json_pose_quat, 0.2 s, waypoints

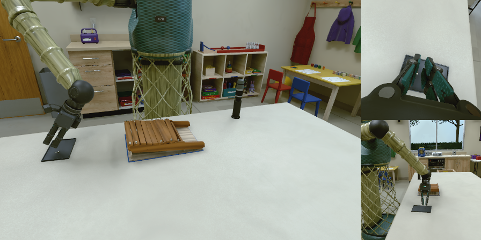R 709 -424 62, 9 -58 -81, -99 -15 0, 14. Base. Camera 1463 4 517, -89 8 -45, 8 100 2
{"arm": {"position": [0.709, -0.424, 0.062], "rotation": [0.200, 0.720, -0.622, 0.235], "gripper": 0.014}, "base": [0.000, 0.000, 0.000]}

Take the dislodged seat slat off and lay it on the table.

{"arm": {"position": [0.698, -0.404, 0.087], "rotation": [0.182, 0.705, -0.644, 0.234]}}
